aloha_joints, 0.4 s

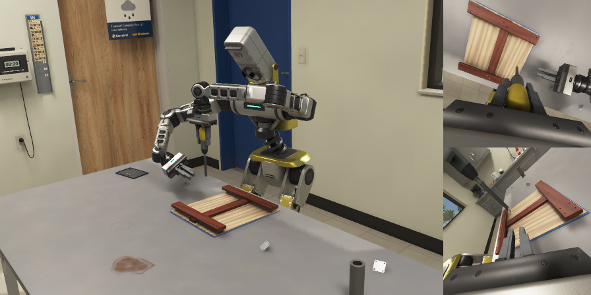R joints 61 55 -86 92 -23 48 -73, 437 -98 867, 1 96 -28, 88 -14 -45, 11. L joints 111 12 -94 84 -70 93 71, 440 0 1032, 1 0 -100, 0 -100 0, 34. Torso joints 363. Base. Camera 1685 1253 1529, -70 -65 -29, -67 74 -5
[1.935, 0.217, -1.641, 1.459, -1.229, 1.615, 1.240, 0.31, 1.056, 0.955, -1.493, 1.597, -0.404, 0.837, -1.279, 0.10, 0.363, 0.000, 0.000, 0.000]

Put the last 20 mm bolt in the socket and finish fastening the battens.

[1.887, 0.233, -1.670, 1.310, -1.275, 1.621, 1.072, 0.22, 1.303, 1.097, -1.719, 1.586, -0.539, 0.939, -0.538, 0.10, 0.363, 0.000, 0.000, 0.000]
